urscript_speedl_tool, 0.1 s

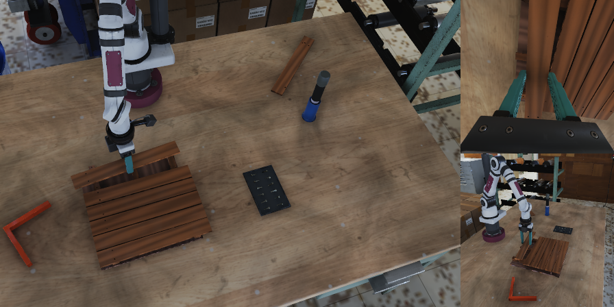R -198 1121 649, -1 100 1, 43 1 -90, 41. Camera 1210, 7 85 52, 100 -8 0

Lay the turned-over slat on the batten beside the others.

speedl(in_tool([0.037, 0.005, 0.064, 0.00, 0.00, 0.25]), a=5)
rq_move(146)
